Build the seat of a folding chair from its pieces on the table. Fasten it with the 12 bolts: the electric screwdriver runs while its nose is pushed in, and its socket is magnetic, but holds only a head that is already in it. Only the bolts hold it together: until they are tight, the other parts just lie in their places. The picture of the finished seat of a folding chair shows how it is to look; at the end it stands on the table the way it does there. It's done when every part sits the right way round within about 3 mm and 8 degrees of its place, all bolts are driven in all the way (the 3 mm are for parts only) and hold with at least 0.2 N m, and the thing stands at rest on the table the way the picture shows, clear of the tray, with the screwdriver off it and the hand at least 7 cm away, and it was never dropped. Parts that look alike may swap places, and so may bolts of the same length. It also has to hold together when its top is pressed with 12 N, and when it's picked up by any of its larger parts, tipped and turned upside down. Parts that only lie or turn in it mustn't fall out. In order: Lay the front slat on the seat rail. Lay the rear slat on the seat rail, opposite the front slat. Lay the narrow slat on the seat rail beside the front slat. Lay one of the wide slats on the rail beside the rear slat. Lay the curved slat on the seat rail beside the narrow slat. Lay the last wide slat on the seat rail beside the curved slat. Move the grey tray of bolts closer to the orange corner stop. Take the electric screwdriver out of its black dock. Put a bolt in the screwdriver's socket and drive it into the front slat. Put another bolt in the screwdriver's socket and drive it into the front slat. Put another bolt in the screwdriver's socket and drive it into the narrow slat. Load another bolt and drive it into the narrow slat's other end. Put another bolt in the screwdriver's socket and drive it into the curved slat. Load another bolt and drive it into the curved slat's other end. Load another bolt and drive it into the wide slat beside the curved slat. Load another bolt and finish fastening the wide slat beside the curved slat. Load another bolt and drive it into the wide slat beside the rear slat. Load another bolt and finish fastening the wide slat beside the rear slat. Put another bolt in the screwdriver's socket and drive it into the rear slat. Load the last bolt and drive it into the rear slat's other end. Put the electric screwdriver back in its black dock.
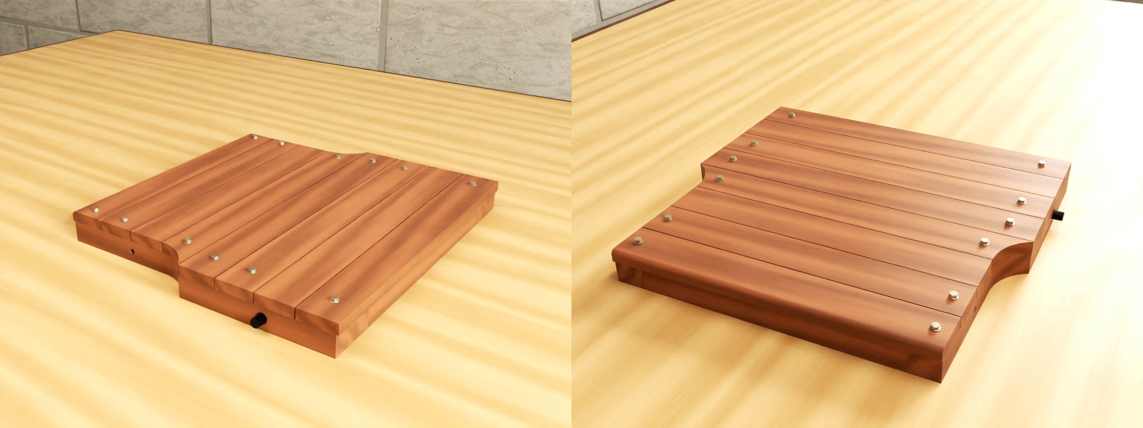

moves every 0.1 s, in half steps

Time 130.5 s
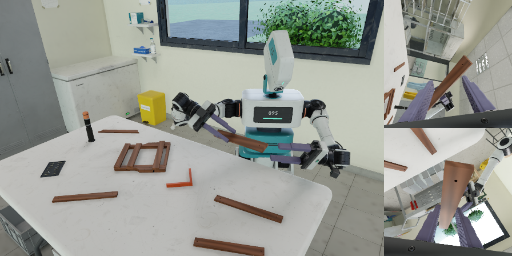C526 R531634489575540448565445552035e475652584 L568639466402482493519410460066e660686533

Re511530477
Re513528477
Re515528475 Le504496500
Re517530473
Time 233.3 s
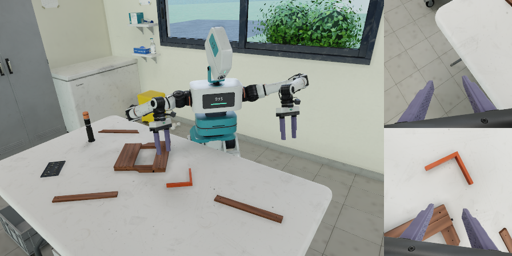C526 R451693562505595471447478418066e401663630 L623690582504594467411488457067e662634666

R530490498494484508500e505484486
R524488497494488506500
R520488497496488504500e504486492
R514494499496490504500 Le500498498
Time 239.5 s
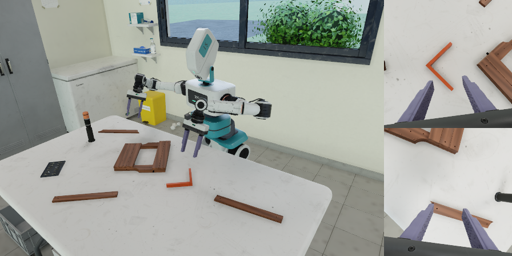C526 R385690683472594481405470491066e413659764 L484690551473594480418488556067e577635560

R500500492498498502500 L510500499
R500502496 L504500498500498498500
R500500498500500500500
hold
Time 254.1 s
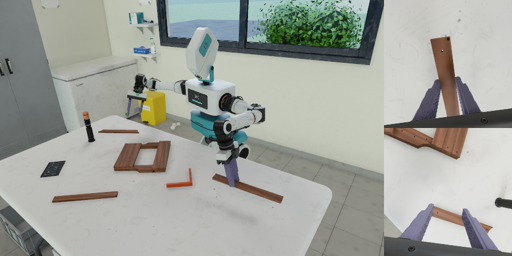C526 R387690679474594477405470486066e412659763 L535692491518598488554501584035e570639557

R549496442486472493500 L450456535513530521500
R562496429482466493500 L439446547515536527500
R570496420478462495500 L433440559514538531500e510484509
R575494416474460495500 L429440564516540533500
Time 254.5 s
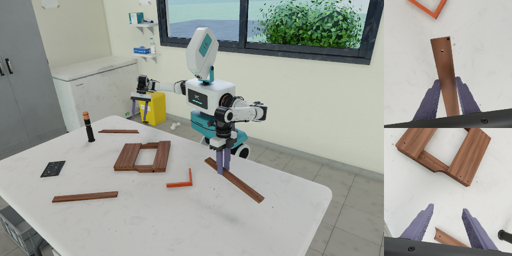C526 R400689664485591460410471467066e410661759 L522681501497600495573506568035e572637558

R577494412474460495500 L428442568516540535500
R577492412472460497500e491516474 L430446574516536537500
R579490412470460498500 L434454581514534539500
R579490414468462500500 L435462589514532543500
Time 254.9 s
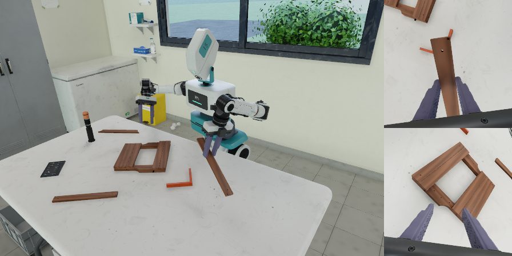C526 R417688645502581441422465448066e408666752 L507669517470595510586522546035e574637559

R579488414468462502500 L435474593514530545500
R579488414468464502500 L437482593516528547500
R579490416466466502500 L439492593513524549500e551538513
R578492418464468504500 L445504597513520549500
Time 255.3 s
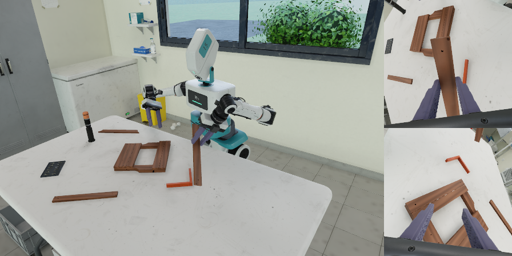C526 R434685626519565427439450439066e406673742 L493665538444578527582547531035e584645561

R578492418462468506500 L449516597513516551500
R577492416462470506500 L455530592513510551500
R573490416462474508500 L461542588513504549500
R568488421460476508500 L470552585513500549500
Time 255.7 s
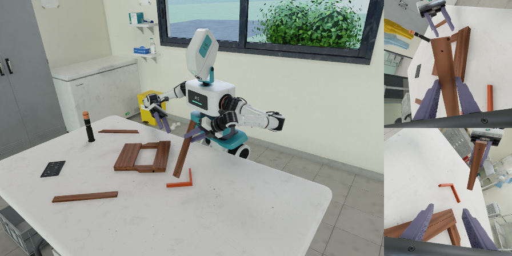C526 R451683608535544417455430444066e408684729 L483671558423550539562572530035e598657567

R562486429462478506500 L474556575514496545500
R555490439468482506500e521532451 L479554559512494539500
R543492452476488505500 L484544543510494531500
R530496468484494503500 L490534530507494520500
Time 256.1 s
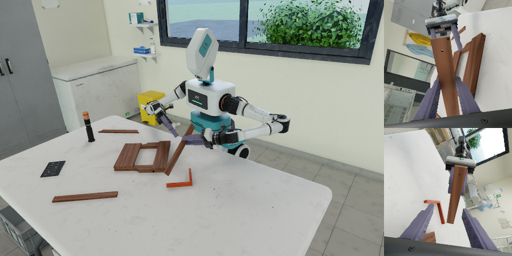C526 R463680595545525414466416457066e412692719 L478681571410521539537584539035e607663575

R517498481490496501500 L495524516503496510500
L498510506
hold
hold
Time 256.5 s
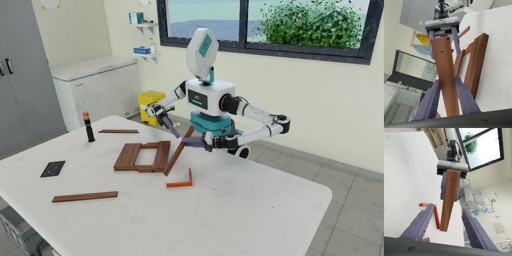C526 R466680592547522414467414460066e413694716 L477684573409517538533585541035e608663576

hold
hold
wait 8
R500502496500500500492
R503506486
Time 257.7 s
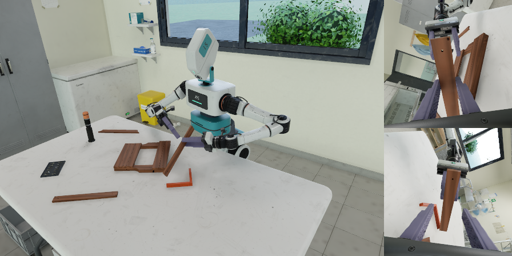C526 R466680592546522414467414460066e413694716 L477684573409517538533585541035e608663576

R508510470
R513516453498502500500
R513522439
R515522435500504500500
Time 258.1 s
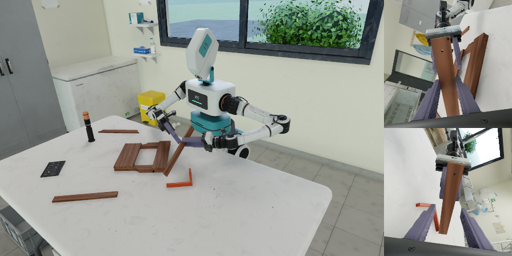C526 R468684581546521414467414461058e416695708 L477684573409517538533585541035e608663576

R517518439
R519514449
R518510461
R513506475
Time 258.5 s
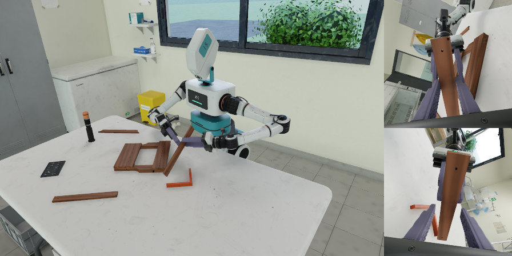C526 R472687570545522413466414461058e421696698 L477684573409517538533585541035e608663576

R509504484
hold
hold
hold
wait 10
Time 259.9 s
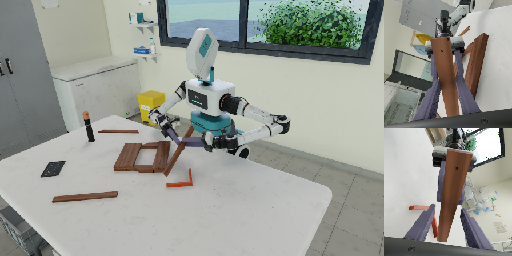C526 R473687569545522413466414461058e422696696 L477684573409517538533585541035e608663576

R500500500498500500462
hold
hold
hold
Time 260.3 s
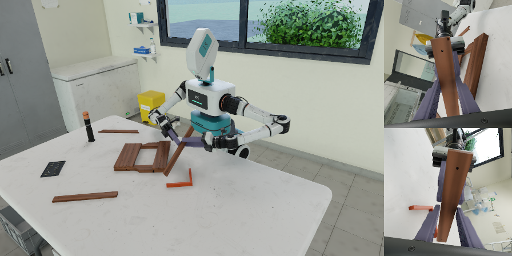C526 R473687569545521413466414462036e422697696 L477684573409517538533585541035e608663576

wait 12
L500500500500500500531
hold
hold
hold
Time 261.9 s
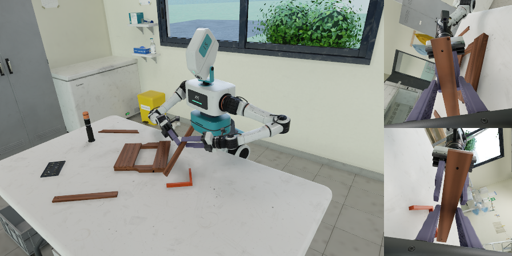C526 R473688569545521413466414462035e422697696 L477684573409517538533585541060e608663576

hold
hold
L502500500
L514498495
R500500500 L533494488
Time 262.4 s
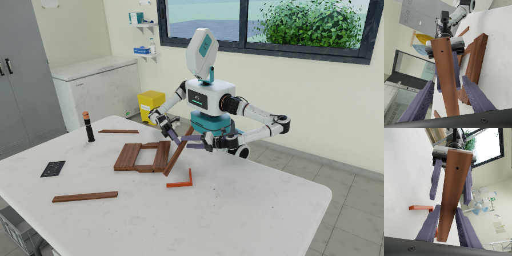C526 R473687569545521413466414462035e422697696 L479684573409517538533585541066e609664577

L557488475
L572484468e534524544
L566486469
L549490479
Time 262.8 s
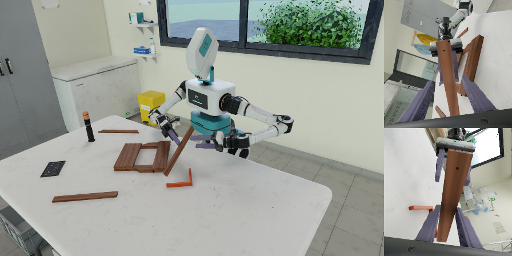C526 R473687569545521413466414462035e422696696 L492681567409517537533585541066e615668585

L527496489
hold
hold
hold
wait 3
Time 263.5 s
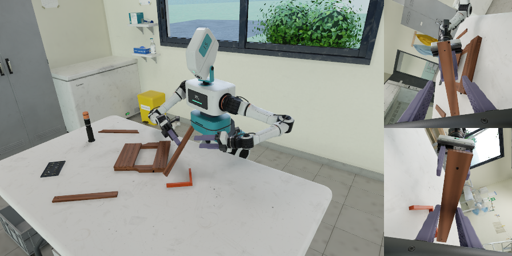C526 R473688569545521413466414462035e422696696 L495680566409517538533585541066e616668586

hold
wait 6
Re492490500
Re476468501
Re468448502
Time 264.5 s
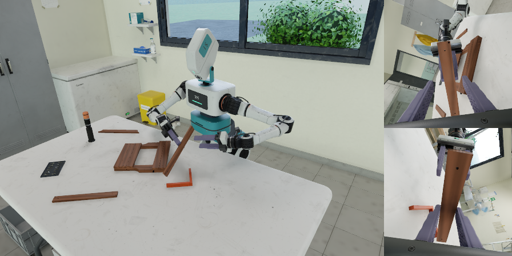C526 R473688569545521413466414462035e419693696 L495680565409517538533585541066e616669586

Re468440502
Re472436501
Re476436499
Re480442497
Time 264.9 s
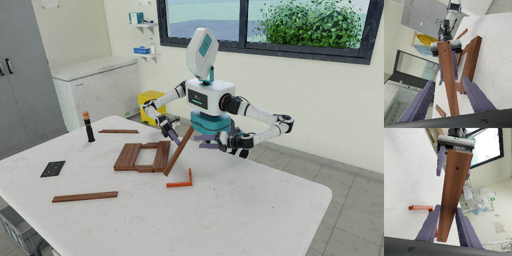C526 R473688569545521413466414462035e413680697 L495680566409517538533585541066e616668586

R500500500
hold
hold
hold
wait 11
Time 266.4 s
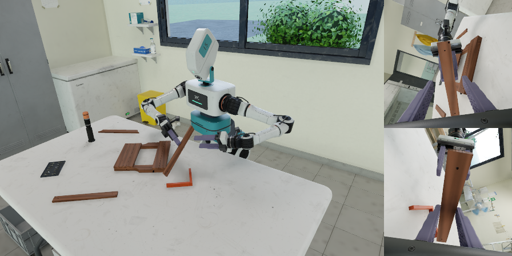C526 R473688569545521413466414462035e412676696 L495680566409517538533585541066e616669586

R496502504500500506500
R489504509501498512500
R479508517501498526500
R469514524500496540500
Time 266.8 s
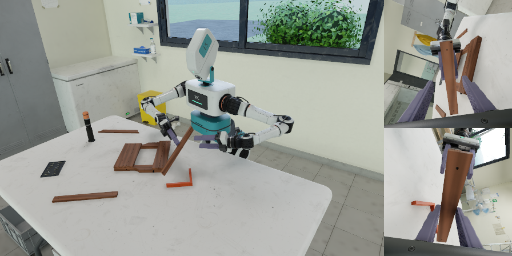C526 R471689571543526413476411462035e410673698 L495680565409517538533585541066e616669586

R462514532499492548500
R458516534501490552500
R460518534503488552500
R458518534503486552500
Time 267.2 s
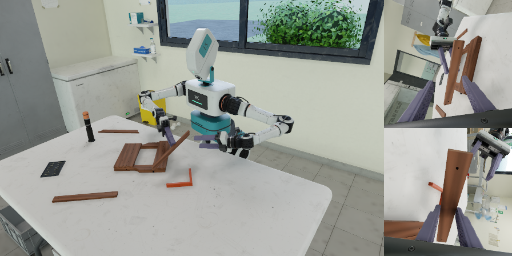C526 R462692578536541416513409461035e407662703 L495680566409517538533585541066e616669586

R456516536505486552500
R456516536505484552500
R458518534507480550500e497450516
R458518534509478551500
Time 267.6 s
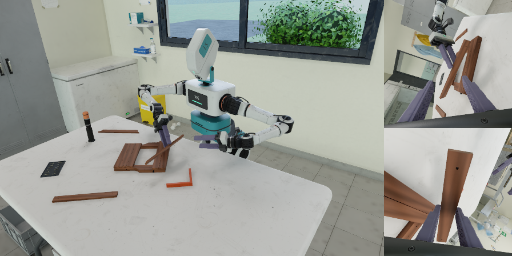C526 R453696586527557422552423462035e406652707 L495680566409517538533585541066e616669586

R456516534509478551500
R458516536509476549500
R458514536512474547500
R456514534514474545500
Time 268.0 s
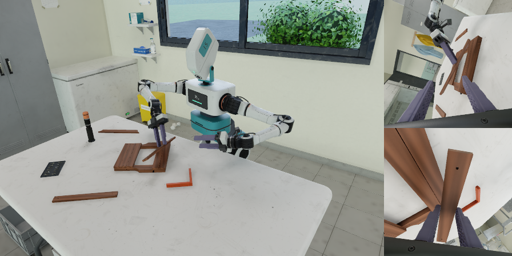C526 R443699594517571431582451470035e406644710 L495680566409517538533585541066e616668586

R456514534514472545500
R456514534516470543500
R456514534516470541500
R458512532516470537500
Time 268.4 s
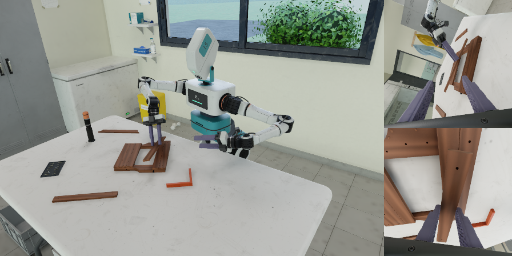C526 R434703601506581442598483487035e407640711 L495680566409517538533585541066e616668586

R467510526513478529500
R479506519509486518500
R489502509505492510500
R496500502
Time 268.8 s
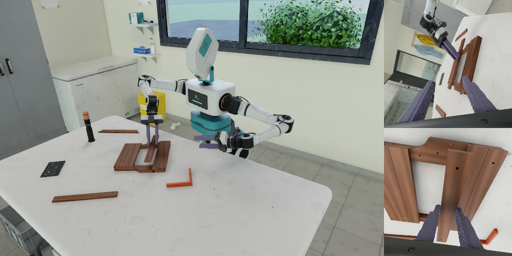C526 R429704605500586449600499499035e407637711 L495680566409517538533585541066e616668586

hold
R500500500500500500500
hold
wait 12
R500504500
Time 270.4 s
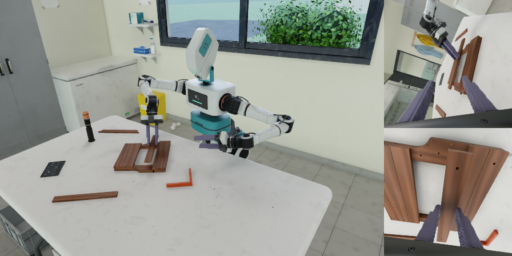C526 R429704605500586449600499499035e407637711 L495680566409517538533585541066e616668586

R498512502500500496500
R498524502500500492500
R496532502499500488500
R498534502499500488500
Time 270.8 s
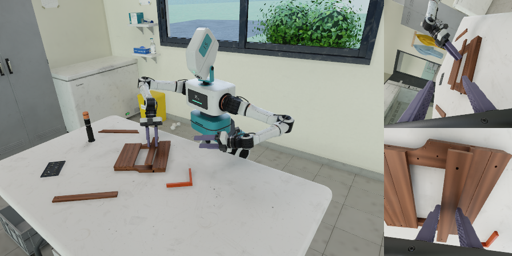C526 R428709606505586449600494499035e406641712 L495680565409517538533585541066e616668586

R498526502
R500520502500500498500
R504514502
R504508500
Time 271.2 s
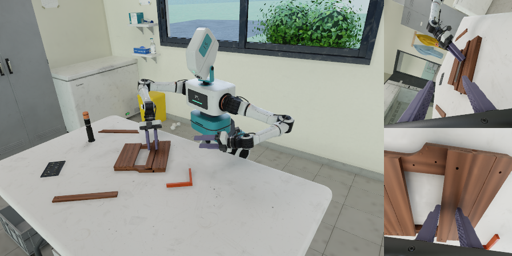C526 R428714606508586449600491499035e405645712 L495680565409517538533585541066e616668586

R504504498
R504502500500500498500
R502500500500500494500
R502498500501500490500
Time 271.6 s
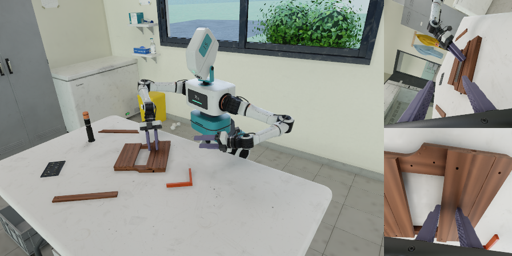C526 R429714606509586450599489499035e405645712 L495680566409517538533585541066e616668586

R502500500500500492500
R502500500498500496500
Re500496502
hold
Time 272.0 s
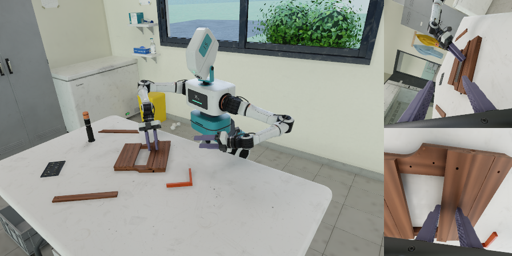C526 R428714606513585449599485499035e405646713 L495680566409517538533585541066e616668586

hold
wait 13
R502500500500500498514
R502500500500500498509
hold
